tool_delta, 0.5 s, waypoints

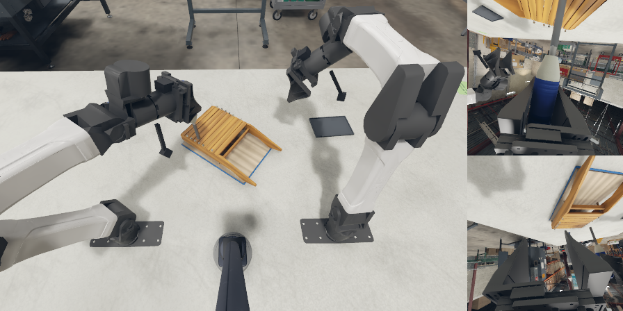R 188 455 540, -63 76 18, -27 1 -96, 70. L -112 410 427, 54 34 77, -82 1 57, 37. Camera 1392, 0 84 55, 100 0 0

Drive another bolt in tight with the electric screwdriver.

R500500500 L507480505506503504490
